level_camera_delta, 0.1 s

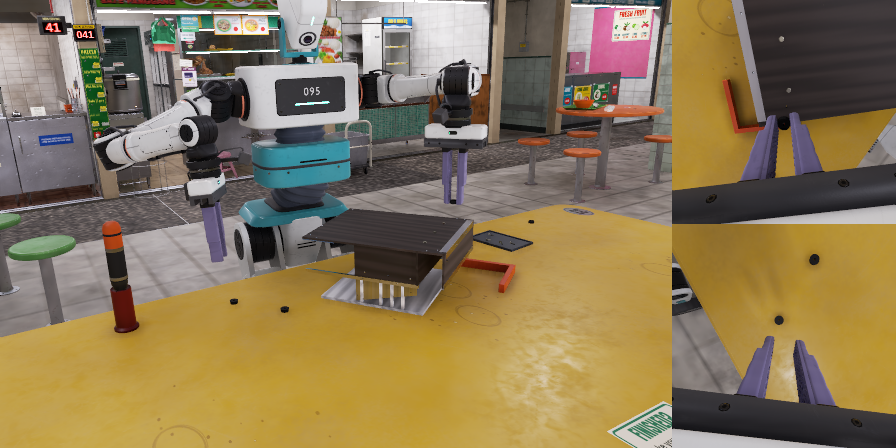R -263 382 1080, 8 100 -6, -1 -6 -100, 27. L 258 309 1199, 0 100 0, -90 0 44, 17. Base. Camera 500, -1 29 96, 100 4 0

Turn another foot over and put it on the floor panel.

R502541501504492506500 L492500494500500500495
